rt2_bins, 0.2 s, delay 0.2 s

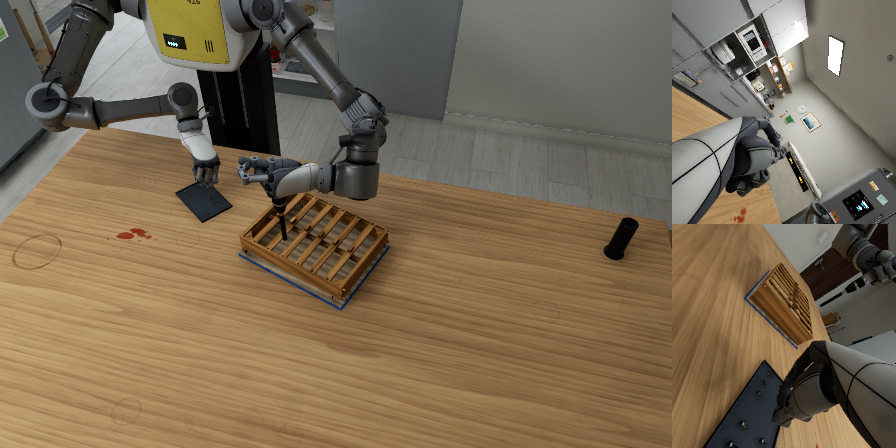R 438 136 815, 27 -16 -95, 56 83 2, 0, tips 19 45 122, 20 57 123, 7 48 68, -11 46 60. L 599 367 1097, -38 -92 11, -93 38 -2, 0, tips 25 -82 121, 25 -86 104, 5 -34 64, -12 -33 60. Base. Camera 1395 764 1816, -66 -18 -73, -25 97 -1

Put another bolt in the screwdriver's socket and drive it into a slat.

0 138 129 140 109 93 142 255 128 128 128 128 128 128 128 128 128 128 128 128 111 96 138 128 128 119 255 128 128 128 128 128 128 128 128 128 128 128 128 128 128 128
